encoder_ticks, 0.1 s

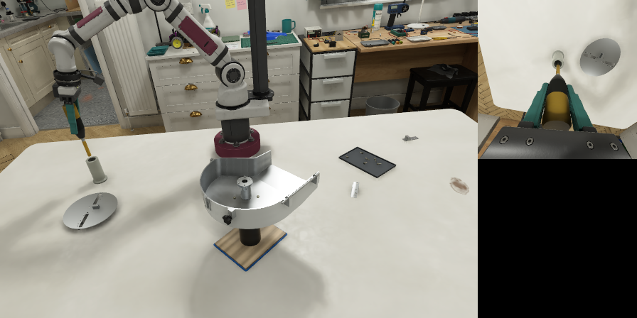R joints 73 31 83 -19 63 -9, 140 -482 209, 4 -22 -98, 98 18 0, 36. Camera 993 50 613, -83 -4 -56, 1 100 -9
2879,2402,2990,1836,2763,1942,36

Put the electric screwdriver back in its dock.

2878,2411,3011,1847,2726,1956,26
